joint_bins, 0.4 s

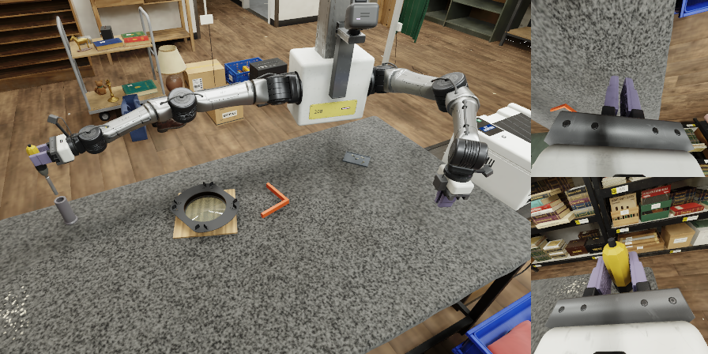R joints 125 86 -148 25 8 -12 -75, 248 -1079 299, 24 -97 -7, -97 -24 0, 30. L joints 109 8 -120 48 122 -85 113, 683 106 257, -1 1 -100, 98 -18 -2, 8. Torso joints 241. Base. Camera 1247 -564 942, -74 18 -65, 23 97 0

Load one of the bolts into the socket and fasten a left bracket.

88 123 125 124 101 127 196 0 117 132 141 133 111 130 134 24 160 128 128 128
